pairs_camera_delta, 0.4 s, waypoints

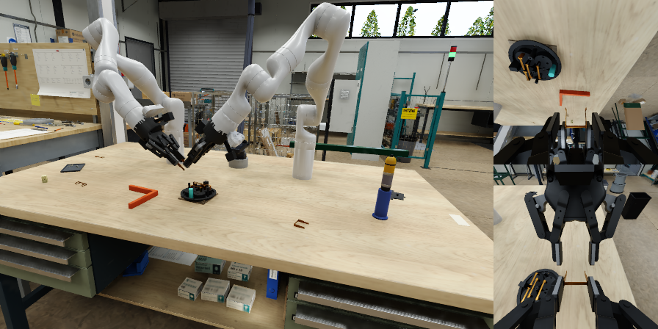R -230 -25 861, 69 72 2, -26 27 -93, 35. L -169 -17 846, -65 66 37, -26 27 -93, 47. Camera 410, 3 -96 -29

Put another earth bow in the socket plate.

R: position x=-9 y=-12 z=+5 rotation rx=-0.5 ry=-6.6 rz=+0.6 grip=-10 | L: position x=+74 y=-6 z=-20 rotation rx=-1.9 ry=+4.8 rz=-5.2 grip=+2
